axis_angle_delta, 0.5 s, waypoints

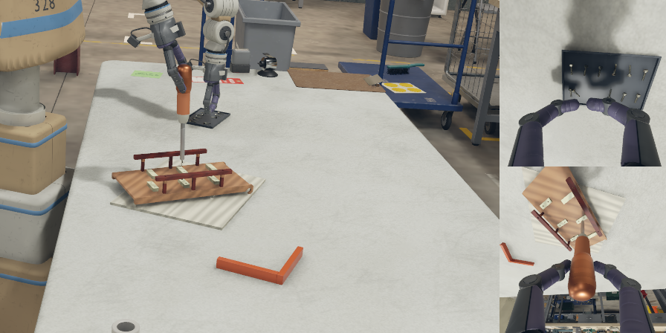R 461 -92 239, 40 5 -92, -13 99 0, 29, tips 0 -24 145, 0 22 145. L 400 361 31, 0 -7 -100, -3 100 -7, 9, tips 0 13 130, 0 -12 130. Base. Camera 999 -1784 739, -20 91 -36, 96 25 9

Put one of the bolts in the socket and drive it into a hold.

right position: -0.2 0.0 -0.7; gripper: 1.4; thumb: 0.0 2.4 -1.0; index: 0.0 -3.3 -1.5
left position: 0.0 0.0 0.0; gripper: 0.9; thumb: 0.0 0.0 0.0; index: 0.0 0.0 0.0
base: 0.0 0.0 0.0
